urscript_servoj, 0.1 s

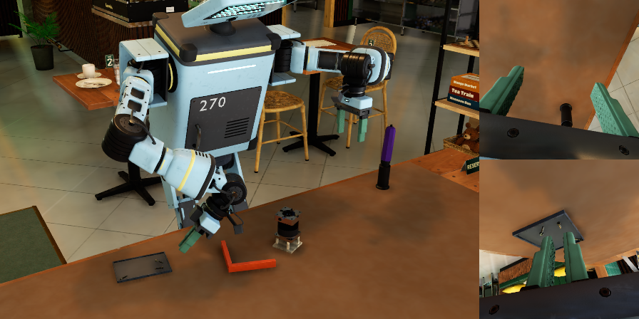R joints 96 35 -111 95 70 -104 1, 421 -320 68, -19 -63 -75, 91 -39 9, 12. L joints 103 51 -73 114 91 -103 -27, 438 237 287, 0 0 -100, -100 0 0, 80. Torso joints 465. Camera 1559 -826 870, -78 47 -40, 52 86 -1
servoj([1.6797, 0.6174, -1.9390, 1.6556, 1.2289, -1.8102, 0.0134]) # right
rq_move(227) # right
servoj([1.7919, 0.8842, -1.2746, 1.9921, 1.5935, -1.7899, -0.4681]) # left
rq_move(70) # left
set_torso([0.465])

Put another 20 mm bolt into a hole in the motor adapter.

servoj([1.6576, 0.6002, -1.9907, 1.5747, 1.2318, -1.8345, -0.0859]) # right
rq_move(220) # right
